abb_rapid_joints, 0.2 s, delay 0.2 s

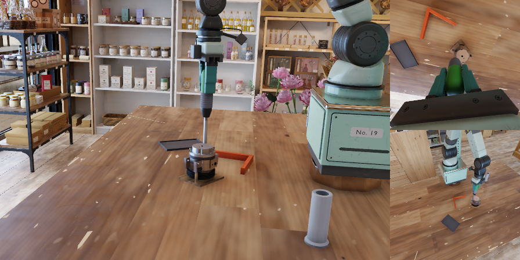R joints -7 23 5 118 -3 39 -10, 402 48 251, 0 0 -100, -40 91 0, 33. Camera 312 1167 430, 10 -96 -26, -99 -11 3
MoveAbsJ [-7.2,22.9,4.6,118.1,-2.8,39.1,-10.4], vmax, fine, tool0;
g_MoveTo 33.3;

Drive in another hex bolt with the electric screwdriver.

MoveAbsJ [-7.5,23.3,4.3,118.5,-3.1,38.3,-9.8], vmax, fine, tool0;
g_MoveTo 23.5;
